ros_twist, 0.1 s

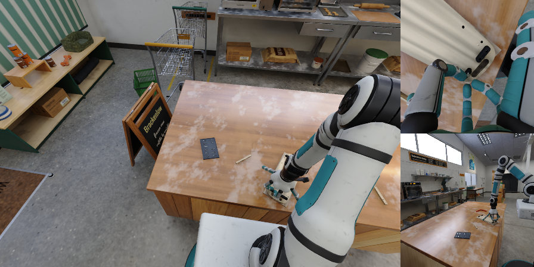R 393 -123 43, 0 0 -100, -68 73 0, 16, tips 0 -16 133, 112 -36 129, 10 13 132, -9 13 133, -113 -37 129. Base. Camera 17 197 900, 61 9 -78, 15 -99 0

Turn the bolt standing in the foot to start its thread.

twist: {linear: {x: -0.009, y: -0.003, z: -0.026}, angular: {x: 0.01, y: 0.00, z: 0.20}}
gripper: {position: 0.017}
thumb: {thumb_x: 0.000, thumb_y: 0.000, thumb_z: 0.000}
index: {index_x: 0.000, index_y: 0.000, index_z: 0.000}
middle: {middle_x: 0.000, middle_y: 0.000, middle_z: 0.000}
ring: {ring_x: 0.000, ring_y: 0.000, ring_z: 0.000}
little: {little_x: 0.000, little_y: 0.000, little_z: 0.000}
cmd_vel: {linear: {x: 0.000, y: 0.000}, angular: {z: 0.00}}
